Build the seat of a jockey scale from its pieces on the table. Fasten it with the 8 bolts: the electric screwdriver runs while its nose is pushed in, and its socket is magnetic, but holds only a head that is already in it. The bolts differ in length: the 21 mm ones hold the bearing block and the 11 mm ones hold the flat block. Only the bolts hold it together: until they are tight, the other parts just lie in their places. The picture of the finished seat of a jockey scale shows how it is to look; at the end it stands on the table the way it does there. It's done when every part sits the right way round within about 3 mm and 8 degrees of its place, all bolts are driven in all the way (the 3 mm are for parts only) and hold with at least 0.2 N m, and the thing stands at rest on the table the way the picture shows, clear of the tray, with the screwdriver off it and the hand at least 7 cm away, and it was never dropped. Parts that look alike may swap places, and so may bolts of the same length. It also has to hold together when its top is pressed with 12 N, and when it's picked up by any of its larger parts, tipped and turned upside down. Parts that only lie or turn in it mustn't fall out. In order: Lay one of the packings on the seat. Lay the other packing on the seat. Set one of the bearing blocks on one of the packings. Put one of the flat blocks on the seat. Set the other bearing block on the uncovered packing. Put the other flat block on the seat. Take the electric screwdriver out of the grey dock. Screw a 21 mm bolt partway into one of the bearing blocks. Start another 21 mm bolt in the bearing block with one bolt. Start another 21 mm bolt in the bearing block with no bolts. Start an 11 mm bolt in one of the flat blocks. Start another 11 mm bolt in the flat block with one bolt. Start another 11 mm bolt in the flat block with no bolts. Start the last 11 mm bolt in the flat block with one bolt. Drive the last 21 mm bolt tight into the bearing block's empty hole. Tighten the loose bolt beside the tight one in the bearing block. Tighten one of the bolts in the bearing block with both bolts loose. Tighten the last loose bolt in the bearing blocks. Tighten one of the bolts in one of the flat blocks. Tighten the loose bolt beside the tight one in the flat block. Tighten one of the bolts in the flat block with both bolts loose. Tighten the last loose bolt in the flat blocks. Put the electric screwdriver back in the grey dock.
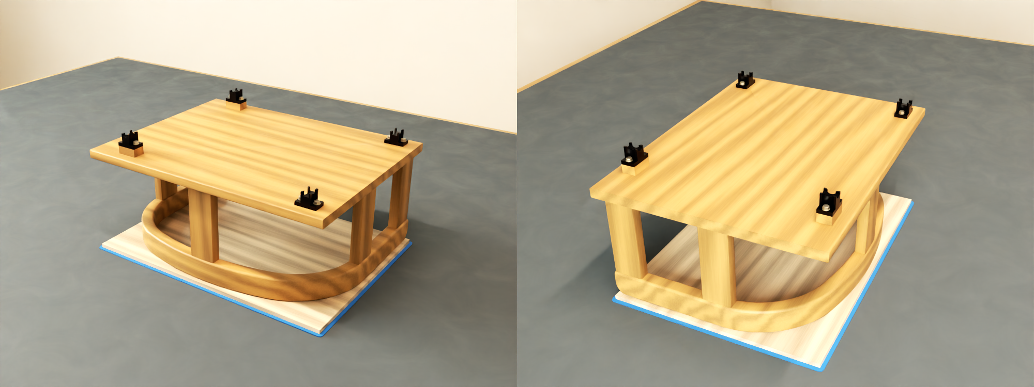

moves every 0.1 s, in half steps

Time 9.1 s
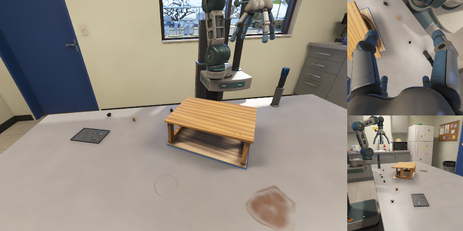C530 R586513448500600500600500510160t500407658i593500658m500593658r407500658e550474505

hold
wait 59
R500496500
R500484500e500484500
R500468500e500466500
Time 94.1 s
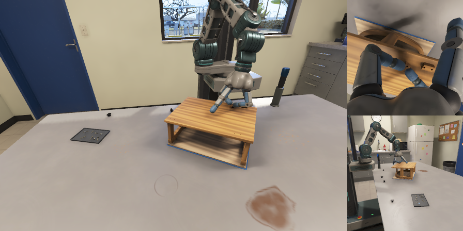C530 R555577398485598490556500417007t500487627i618500643m500513627r381500643e550473462

Ri495500504r501500501
Rr505500504
hold
R500500500r502500502
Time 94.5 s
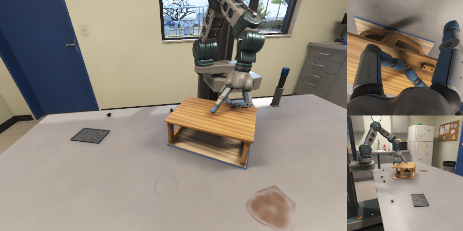C530 R555577398485598490556500417007t500487627i614500646m500513627r385500646e550473462

R500496500r501500500
R497486497500504500500
R495466491500508500500t500501499r499500499
R491450474499518498500r501500501
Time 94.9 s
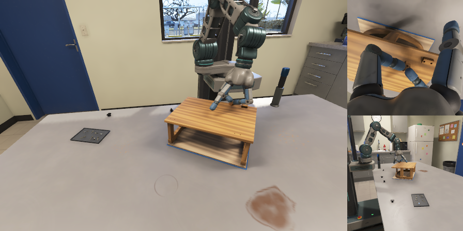C530 R555572396485598490552499415006t500487627i614500646m500513627r385500645e550472463

R484442448501532498500
R478446425501546498500
R473460410501558498500
R469478403502564499500e511544404
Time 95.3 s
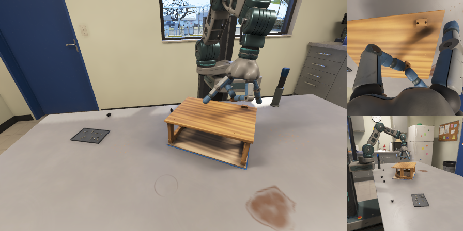C530 R550562380485599497518499402006t500487627i614500646m500512627r386500647e550474452

R466500397502566501500
R464520400501566502500
R468538405499562504500
R472546421499552504500
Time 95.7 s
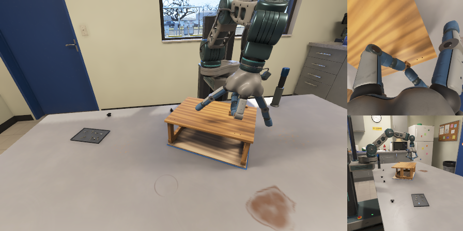C530 R542566359485599506471501404006t500487627i614500646m500512627r386500647e553487428

R480546441499538504500
R486536464497524505500
R494522485
R496510495499502502500
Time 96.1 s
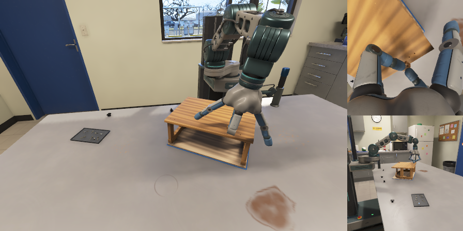C530 R540573353484598508457500410006t500487627i614500646m500512627r386500647e556496417

R498502499
R499500498498500501500
hold
hold
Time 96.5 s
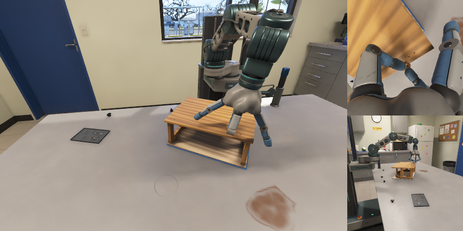C530 R540573353484598507457499410006t500487627i614500646m500512627r386500647e556496417

hold
hold
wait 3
R504500501
R506500500
